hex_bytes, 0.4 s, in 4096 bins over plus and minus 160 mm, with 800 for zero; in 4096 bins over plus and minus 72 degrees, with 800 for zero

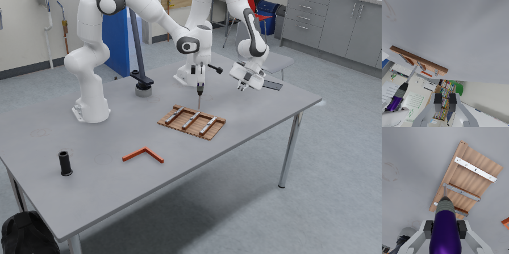R 84 773 1655, 1 100 0, -4 0 -100, 35. L 320 867 1790, -46 70 -55, 89 36 -29, 10. Camera 986, 2 54 84, 100 -4 0

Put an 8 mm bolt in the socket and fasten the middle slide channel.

7FE7FC817800800800FFFAE0A355457208CB669E05
